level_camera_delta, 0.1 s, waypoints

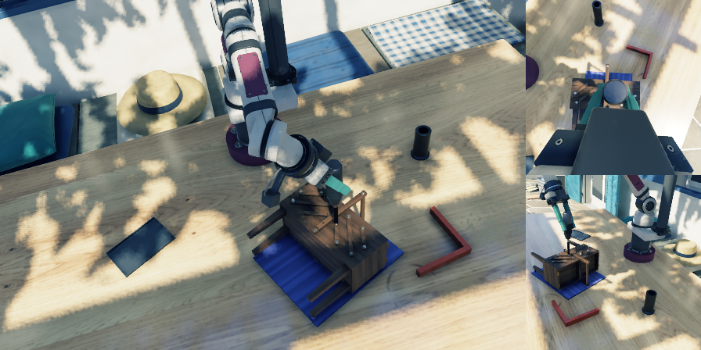R 41 696 583, 43 85 31, 58 0 -81, 32. Camera 947, -11 74 66, 99 14 0

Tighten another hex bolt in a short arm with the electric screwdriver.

R500506500500500500468
